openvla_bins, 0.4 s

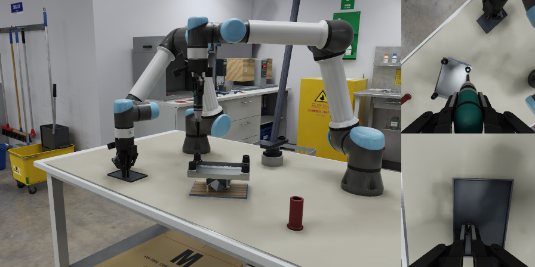R -309 158 1466, -1 98 22, 58 -17 80, 8. L -10 -132 1347, 0 97 22, -19 -22 96, 35. Camera 503, 0 -98 -22

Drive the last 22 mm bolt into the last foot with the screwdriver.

128 128 128 128 128 128 27 97 113 136 128 128 128 75
